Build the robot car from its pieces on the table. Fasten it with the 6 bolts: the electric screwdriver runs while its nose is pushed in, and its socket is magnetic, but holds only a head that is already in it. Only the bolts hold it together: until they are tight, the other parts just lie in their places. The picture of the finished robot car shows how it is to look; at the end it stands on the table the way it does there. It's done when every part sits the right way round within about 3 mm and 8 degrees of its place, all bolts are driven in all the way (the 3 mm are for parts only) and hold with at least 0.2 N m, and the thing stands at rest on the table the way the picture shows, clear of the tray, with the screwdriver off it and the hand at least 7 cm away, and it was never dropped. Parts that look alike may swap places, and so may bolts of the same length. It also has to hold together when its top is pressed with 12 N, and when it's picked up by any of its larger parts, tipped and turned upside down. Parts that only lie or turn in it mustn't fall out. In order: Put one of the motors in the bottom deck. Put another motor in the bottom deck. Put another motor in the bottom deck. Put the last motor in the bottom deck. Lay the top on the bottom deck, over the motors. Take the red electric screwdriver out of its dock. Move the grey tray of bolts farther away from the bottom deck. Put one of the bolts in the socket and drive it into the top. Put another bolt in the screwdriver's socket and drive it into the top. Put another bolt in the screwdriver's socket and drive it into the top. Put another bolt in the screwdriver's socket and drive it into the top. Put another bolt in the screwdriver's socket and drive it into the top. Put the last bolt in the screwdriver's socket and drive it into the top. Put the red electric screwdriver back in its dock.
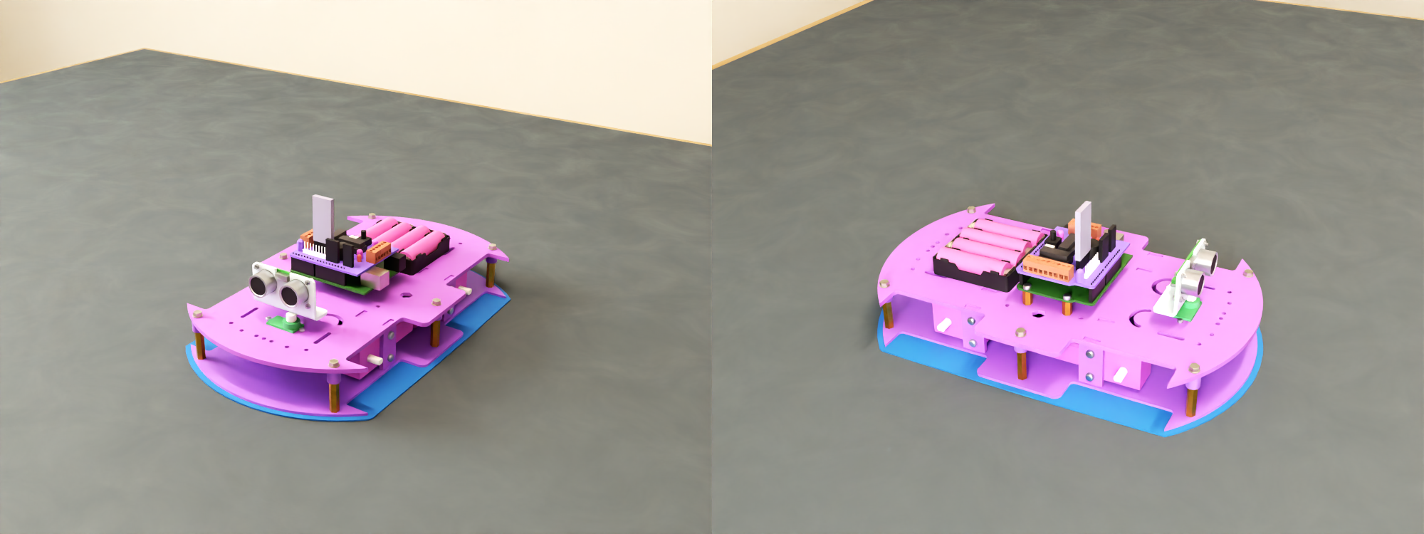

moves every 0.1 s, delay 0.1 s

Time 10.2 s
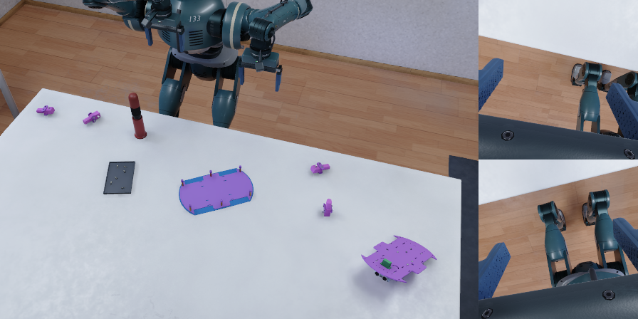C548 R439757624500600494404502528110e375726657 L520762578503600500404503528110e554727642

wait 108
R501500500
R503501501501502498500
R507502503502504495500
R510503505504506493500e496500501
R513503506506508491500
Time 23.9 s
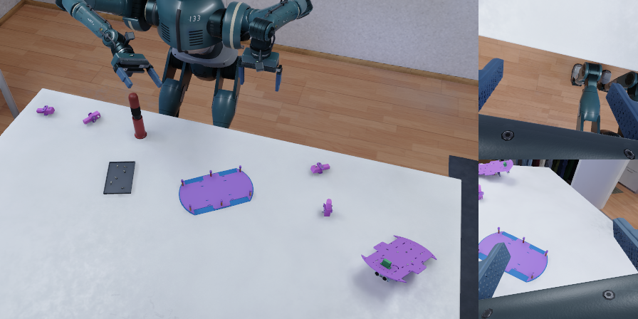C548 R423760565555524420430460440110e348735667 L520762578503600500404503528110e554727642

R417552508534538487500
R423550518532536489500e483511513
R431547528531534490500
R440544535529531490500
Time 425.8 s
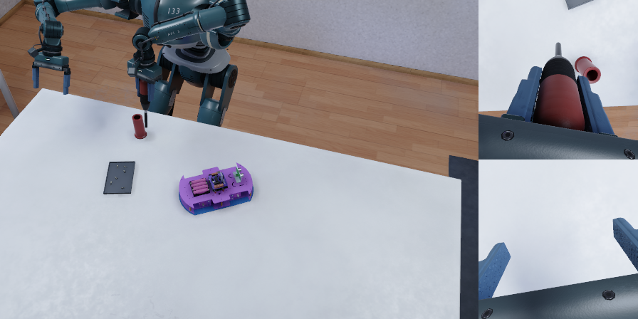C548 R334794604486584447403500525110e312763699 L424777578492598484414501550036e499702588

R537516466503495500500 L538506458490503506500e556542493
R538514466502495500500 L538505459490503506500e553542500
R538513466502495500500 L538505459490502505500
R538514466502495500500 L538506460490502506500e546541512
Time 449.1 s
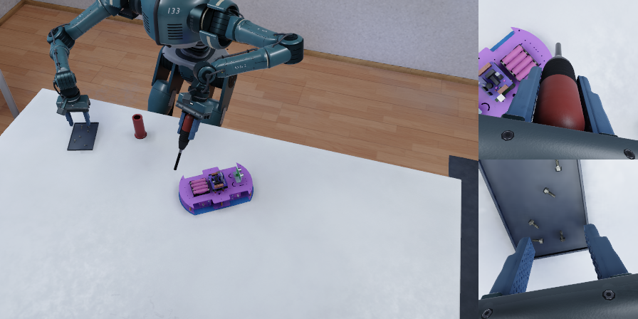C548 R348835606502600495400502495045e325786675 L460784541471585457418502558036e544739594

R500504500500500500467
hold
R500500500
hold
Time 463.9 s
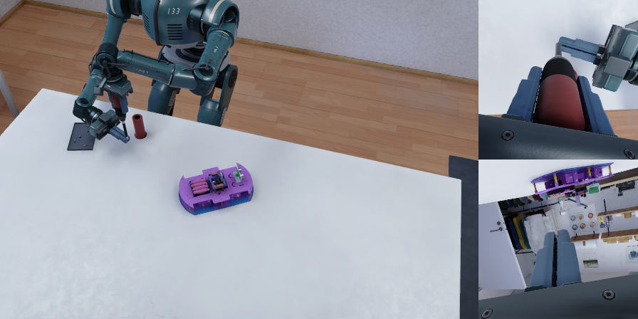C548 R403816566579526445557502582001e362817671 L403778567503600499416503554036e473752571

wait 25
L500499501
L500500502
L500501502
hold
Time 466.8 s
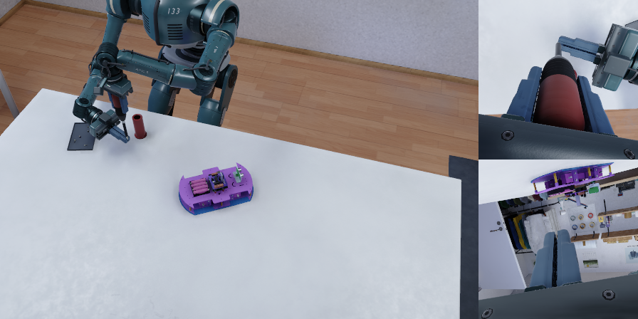C548 R403816566579526445557502582001e362817671 L403778567503600499416503554036e473752571

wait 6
L500500501
L500503501
L500504501
L500503501
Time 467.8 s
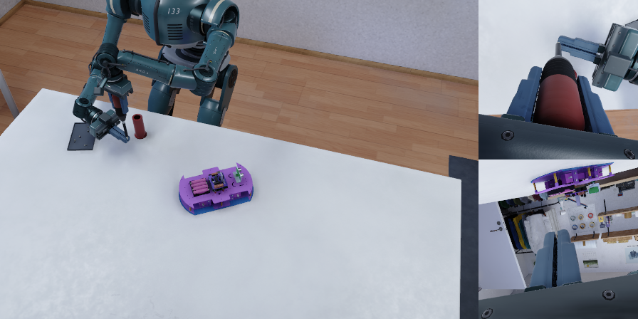C548 R403816566579526445557502582001e362817671 L403779567503600499416503554036e473753571

L500502501500503500500
L500501500500511500500
L500501500501517500500
L500500500500519500500
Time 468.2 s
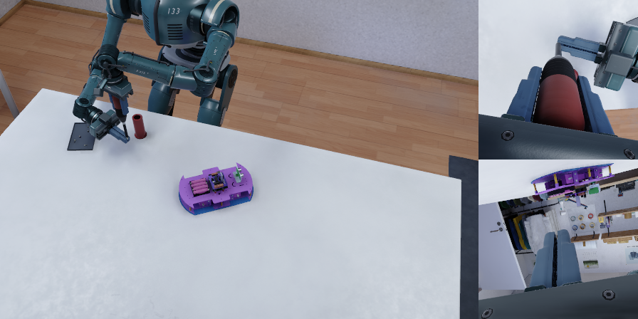C548 R403816566579527445557502582001e362817671 L403780568503600498420503560036e473754571

L500500501500519500500
L501500501500519500500
L502500500500519500500
L502500499500519500500
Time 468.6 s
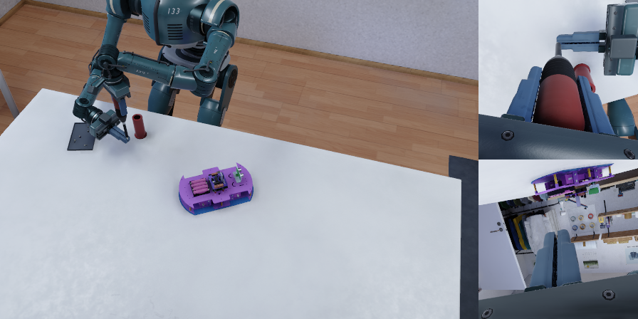C548 R403816567579527445557502582001e361817671 L403780568502600498440503580036e473753571

L500501498
L499501498500497499500
L498500499500486499500
L498500501500481500500
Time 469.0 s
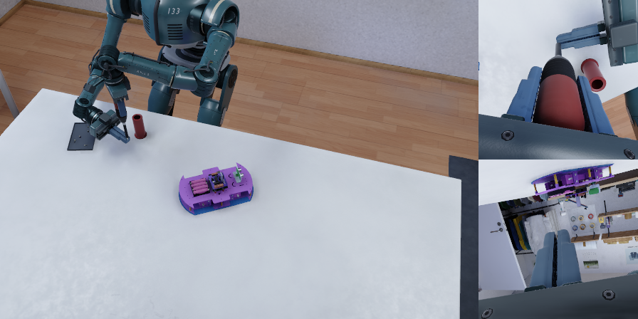C548 R403816566579527445557502582001e362817671 L403780567502600498451503587036e473753571

L499500502500480500500
L500500503500481501500
L501500502500481501500
L501500501501481500500
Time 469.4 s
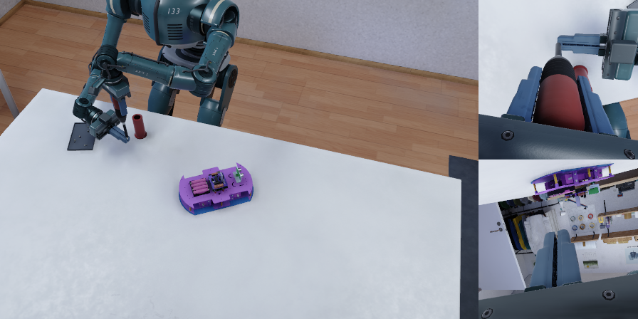C548 R403816567579527445557502582001e361817671 L403780567503600498429504571036e472754571

L501500500501481500500
L500500500501481500500
L500500500501481500500
L499500501500482500500
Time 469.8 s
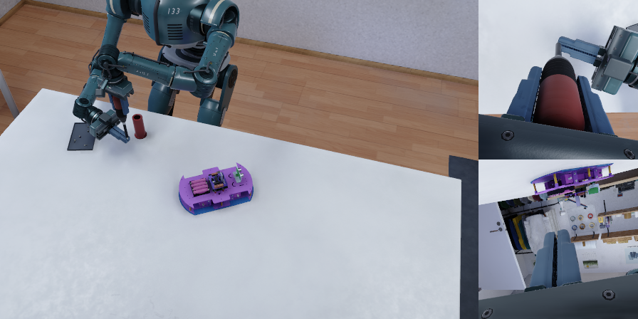C548 R403816566579527445557502582001e361817671 L403780567503600499412503548036e473755571

L499499501500482500500
L499499501501481500500
L500499501501481500500
L500499501501481500500
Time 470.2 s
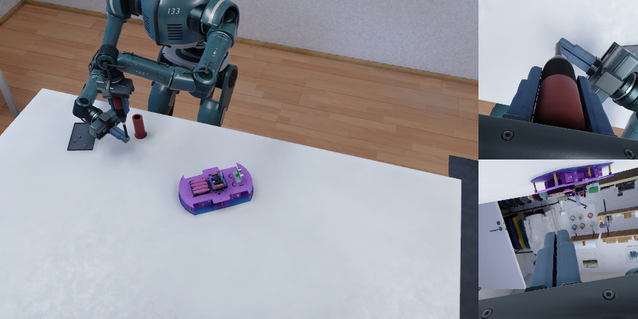C548 R403816566579526445557502582001e361817671 L402780568503600499403503522036e472755572

L500499501500485501500
L500499501501492500500
hold
L500499500501500500500
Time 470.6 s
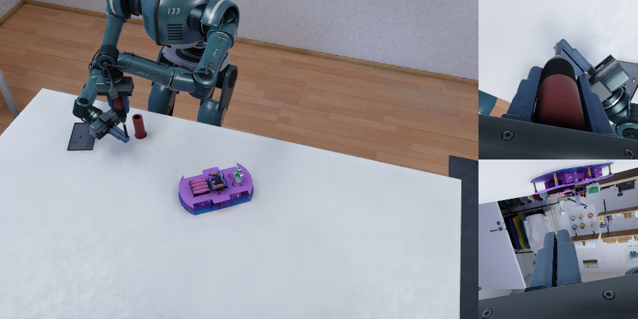C548 R403816567579526445557502582001e362817671 L402780568503600500400503502036e472756572

hold
Le496511502
L500499501
hold
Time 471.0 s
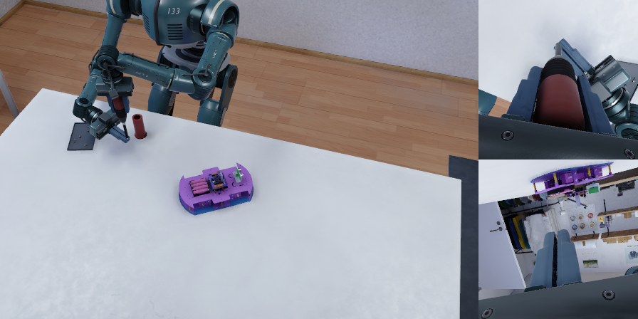C548 R403816567579526445557502582001e362817671 L402780568503600500400503501036e471759572

hold
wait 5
R500500500500500500514
R500500500500500500510 Le502496499
hold
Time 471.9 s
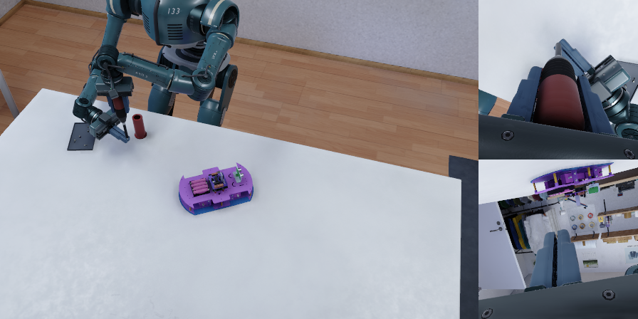C548 R403816567579526445557502582006e361817671 L402780568503600500400503502036e471758572

hold
L501498500
L501497500e503494499
Re501497500 L500496500
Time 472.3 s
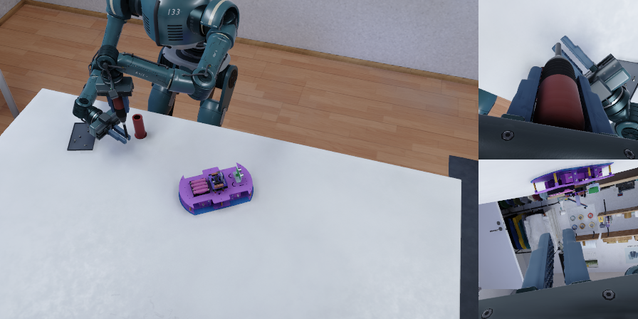C548 R403816566579526445557502582011e361817671 L402780568503600501400503502036e471758572

L500494500e503489499
L500493500
L500492500e502490499
R500500500 L499492500
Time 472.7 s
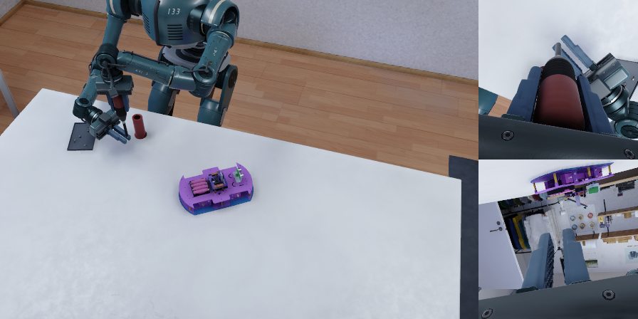C548 R403816567579526445557502582011e361817671 L402778568503600501400503502036e472753572

hold
hold
hold
hold
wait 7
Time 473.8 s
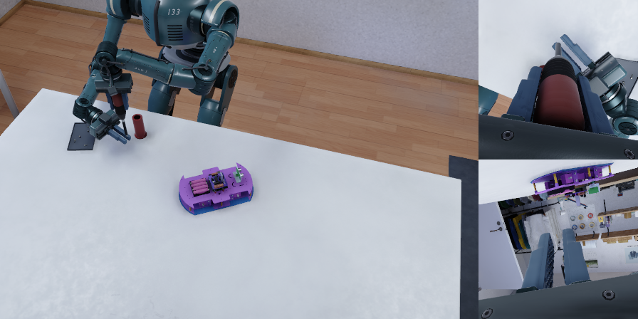C548 R403816566579526445557502582011e361818671 L402777568503600500400503502036e472752572

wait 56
R498499501 L503498500
R490497506500500501500 L512495499500502500500e514491497
R481497511502501503500e487495510 L523493497500504500500e527485496
R472501515507502508500 L537496494500506500500e543482496
R467507517513503514500 L549503492500507500500e555483498
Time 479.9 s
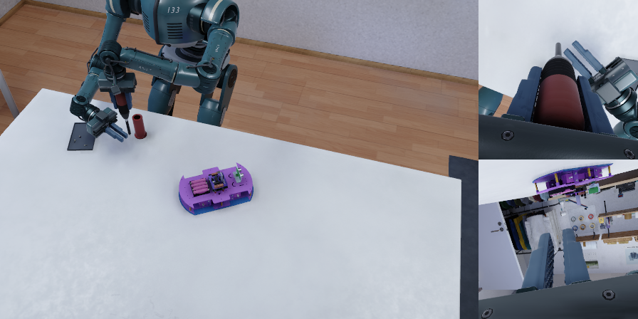C548 R399815569578528445557502582011e359816673 L407775567503600500400503505036e477749570

R464508517517505519500 L554504491500508500500e560483502
R464512518519505522500 L556505492500508500500
R463515518521506522500 L555507492501509499500
R461512517521506522500 L554506492501509499500e550506513
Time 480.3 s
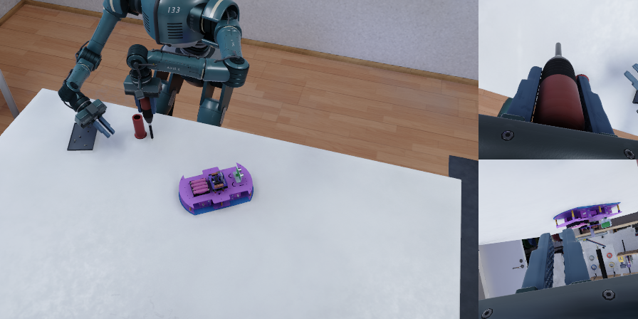C548 R385819576564559450562498578011e346810677 L429778563502600500401502516036e501744571

R461511518521506523500e478479491 L554506492500508500500
R461511519521506523500 L553506492500508500500
R461509519520506523500 L554505491500508500500
R461511520521505522500 L554507492500509499500
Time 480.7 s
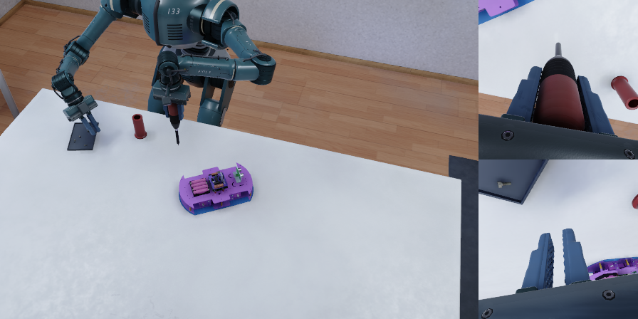C548 R369824583536588468570497571011e336801674 L452781560502600500404502528036e522746577

R462509519520505521500 L553504491500509499500
R466509518518505520500 L552504492500508499500
R474513514514504516500 L554505493500508500500
R482516509510503511500 L555506493500508500500
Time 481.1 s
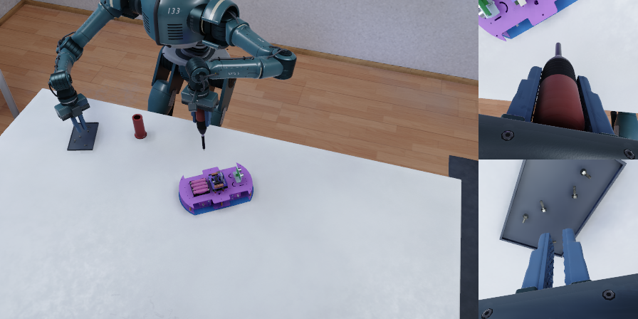C548 R353830591505600494576500565011e333793669 L474783556503600500408503540036e539749588

R491516505 L555506492500508500500
R497512501502500502500 L551507491500508499500
R499507500 L542511493500507499500
L530515495500505500500
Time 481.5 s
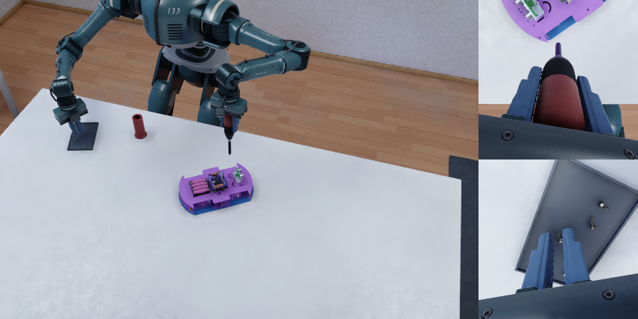C548 R348836594495600504578501563011e334793668 L499787552503600500414503552036e553750603

L516515498
L506512499
L500506500
hold
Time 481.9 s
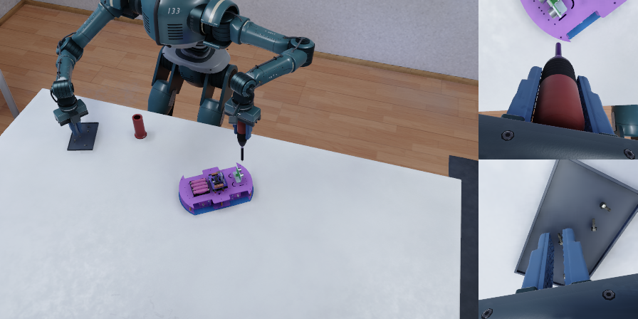C548 R348836593495600504578501563011e334793668 L506793551503600500416502554036e555750606

hold
hold
L500499500
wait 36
R500502501499498500500
R499506501499495500500
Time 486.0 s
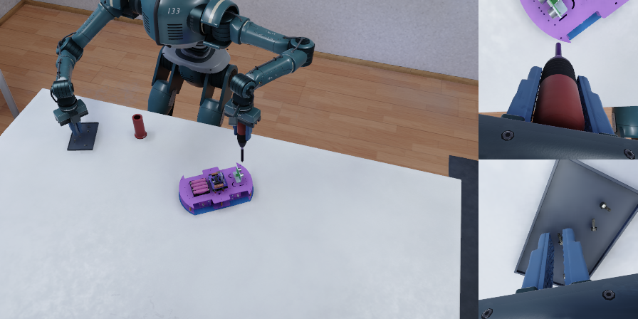C548 R348836593495600504578501563011e334793668 L505794551503600500416502554036e555750606

R498509501500494500500
R499509501500496500500
R500507501
R500506500
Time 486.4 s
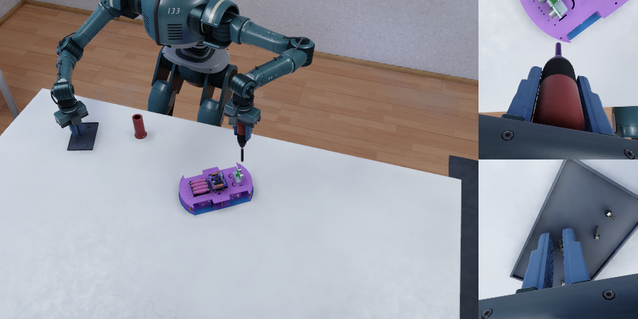C548 R348839594495600503573502568011e334794669 L505794551503600500416502554036e555750606

R499505500
R500504500
hold
R500503500
R500502500
R500501500
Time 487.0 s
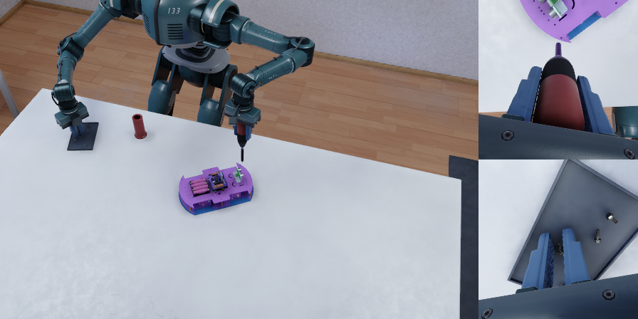C548 R348841594495600503573502568012e334795669 L505794551503600500416502554036e555750606

R500501500500500500488
hold
hold
hold
hold
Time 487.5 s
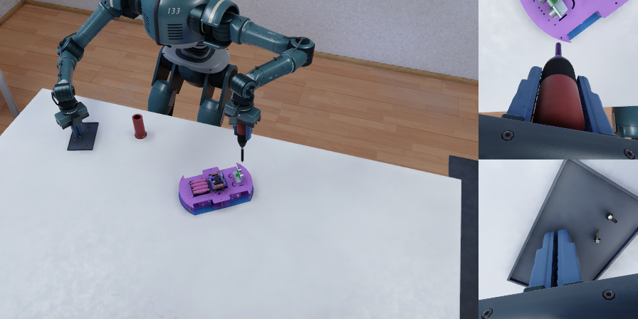C548 R348841594495600503573502568002e334795669 L505794551503600500416502554036e555750606

hold
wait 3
Re522525499
hold
hold
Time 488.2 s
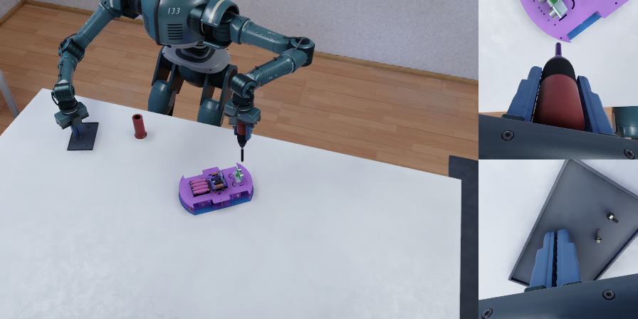C548 R348840594495600502573502569001e337798669 L505794551503600500416502554036e555751606

hold
L499499500
hold
hold
hold
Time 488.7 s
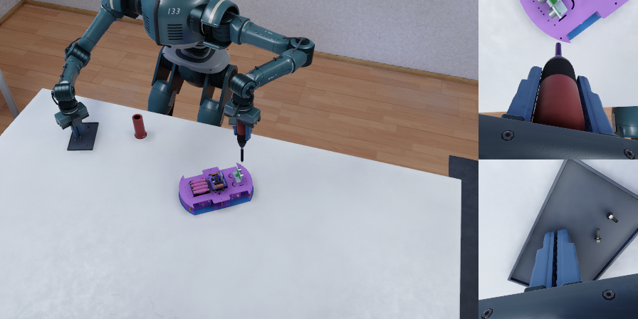C548 R348841594495600503573502568001e339801669 L505794551503600500416502554036e555751606

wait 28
L500498499
L501498496500500499500
L502498494
L501498496
hold
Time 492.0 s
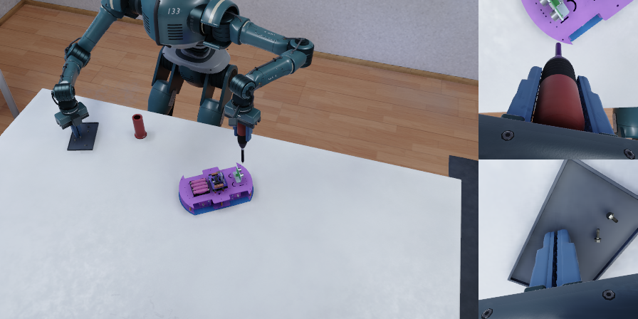C548 R348841594495600503573502568001e339801669 L506793549503600500416503554036e554751605

hold
hold
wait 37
L498500501
L496501501
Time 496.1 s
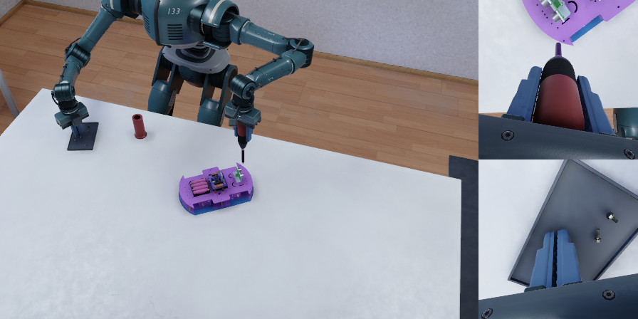C548 R348841594495600503573502568001e339801669 L506793549503600500416503554036e554751605

L495503501
L495504501
L496506501
L497506501
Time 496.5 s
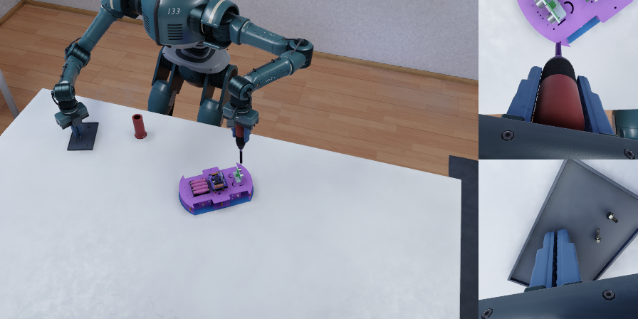C548 R348841594495600503573502568001e339801669 L504795550503600500416503554036e554751604

L498504501
L499502500
hold
L500501500
hold
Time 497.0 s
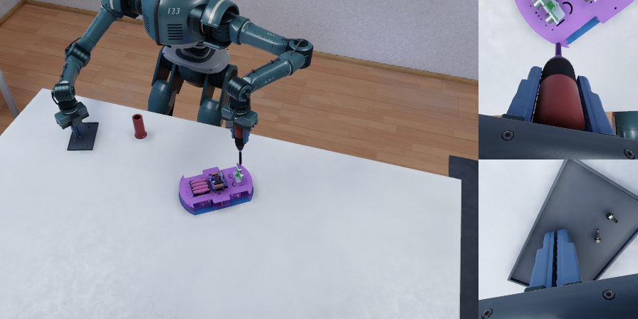C548 R348841594495600503573502568001e339801669 L503796550504600500416504554036e554751604

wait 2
L499500501
hold
L499500500
L500500499500500500500
L500499498
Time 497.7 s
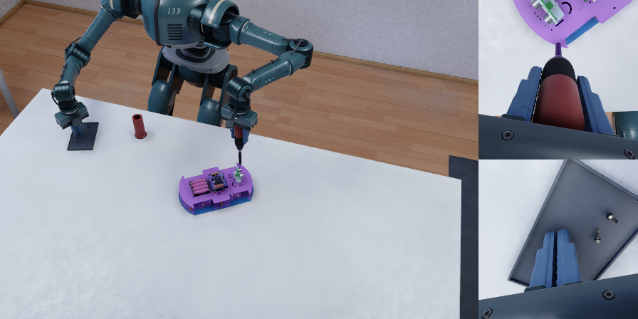C548 R348841594495600503573502568001e339801669 L503797550504600499416503554036e554751604

L500500499
L501500500
L501500501
L500500501
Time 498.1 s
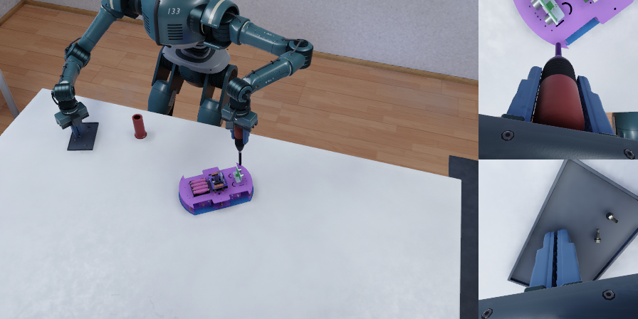C548 R348841594495600503573502568001e339801669 L503797550504600500416503554036e554751604

L499501501
L499501500
hold
L500500500
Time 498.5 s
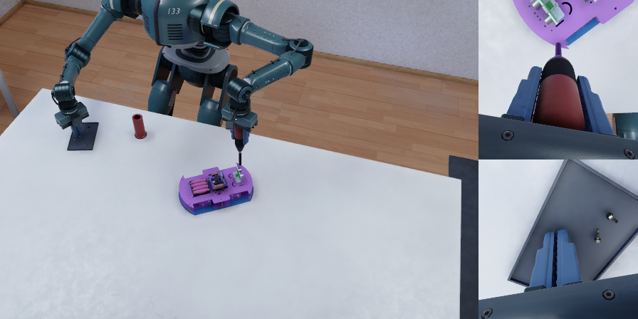C548 R348841594495600503573502568001e339801669 L503798550504600499416504554036e554751604

L500501500
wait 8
L500502500
L500504500
L500506500
L500506500
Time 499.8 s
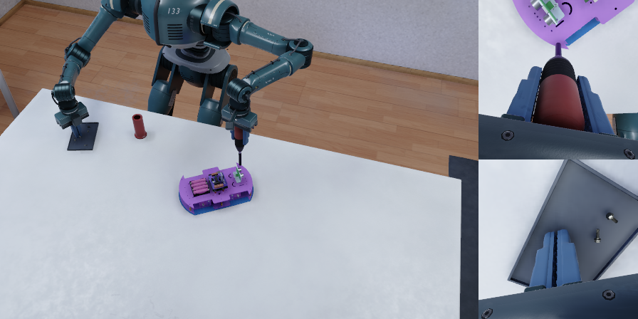C548 R348841594495600503573502568001e339801669 L503798550504600499416504554036e554751604

L501506500
hold
L500504500
hold
